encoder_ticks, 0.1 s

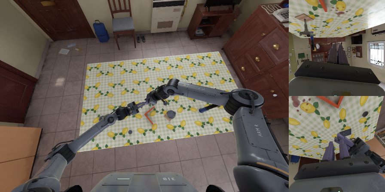R joints 71 30 -102 93 -43 -2 72, 451 -16 253, 0 49 -87, -97 22 13, 20. L joints 10 33 -52 94 -13 -4 10, 445 14 204, 50 -75 -43, 87 43 25, 8. Torso joints 712. Base. Head 0 69. Camera 216 0 979, 36 0 -93, 0 -100 0
2856,2392,886,3110,1556,2024,2868,20,2156,2428,1458,3115,1899,2000,2158,8,712,0,0,2048,2048,2830

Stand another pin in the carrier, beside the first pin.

2854,2390,886,3107,1557,2024,2868,20,2156,2428,1458,3116,1899,2000,2159,0,712,0,0,2048,2046,2830
